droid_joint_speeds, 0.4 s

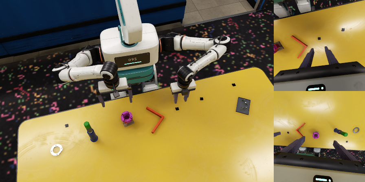R joints 122 25 -81 82 -62 115 -115, 423 -120 350, 0 1 -100, -1 -100 -1, 128. L joints 120 57 -104 120 110 -93 63, 371 241 167, 0 1 -100, -3 100 1, 48. Torso joints 254. Base. Camera 1045 -69 1379, -54 5 -84, 16 99 -5

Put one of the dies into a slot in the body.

[-0.01, 0.00, 0.00, 0.01, 0.00, -0.01, 0.00, 0.00, -0.35, 0.14, -0.27, 0.30, -0.50, 0.41, 0.17, 0.62, 0.003, 0.000, 0.000, 0.000]
